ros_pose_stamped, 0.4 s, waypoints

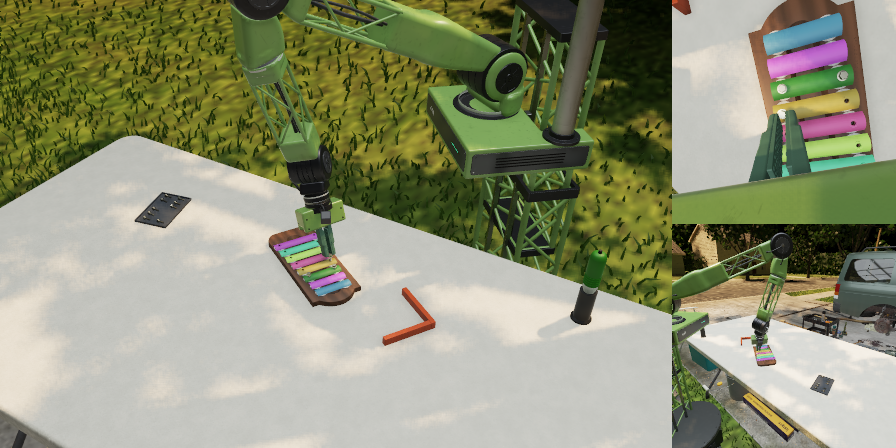R 512 228 32, -15 33 -93, 94 34 -3, 7. Base. Camera 732 1566 1123, -14 -80 -59, -99 17 1
pose: {position: {x: 0.5123, y: 0.2281, z: 0.0320}, orientation: {x: -0.567, y: -0.803, z: -0.093, w: 0.160}}
gripper: {position: 0.0071}
base: {forward: 0.0000, left: 0.0000, turn_left: 0.000}

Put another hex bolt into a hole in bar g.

pose: {position: {x: 0.5113, y: 0.2272, z: 0.0315}, orientation: {x: -0.567, y: -0.803, z: -0.093, w: 0.160}}
gripper: {position: 0.0000}
